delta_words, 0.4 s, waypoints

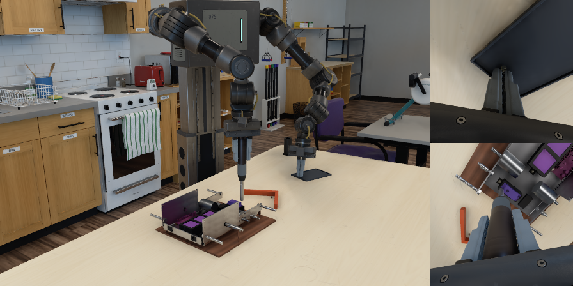R 82 386 1272, 0 100 0, -99 0 -17, 30. L 356 585 1663, -10 97 -22, 91 0 -42, 2. Base. Camera 602, 0 26 97, 100 2 0

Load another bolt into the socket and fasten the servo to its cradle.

R up 1 close 30 L left 5 up 36 near 7 tipnear 1 cw 6 tipright 1 close 2 B500500500
